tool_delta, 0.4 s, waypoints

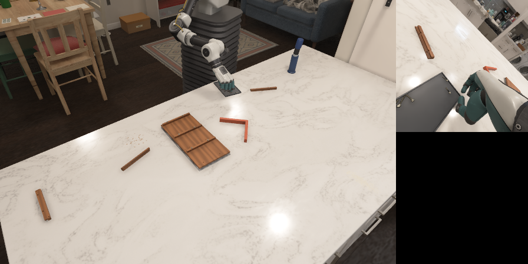R 138 806 1211, 0 100 -1, 67 -1 -74, 1, tips 18 35 106, 18 59 108, 7 44 74, -9 40 66, -21 39 59. Base. Camera 832, -1 67 74, 100 1 0

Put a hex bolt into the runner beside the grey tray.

R521504513491498530501t499500499i500500500m500500500r500500500l500500500 B500500500
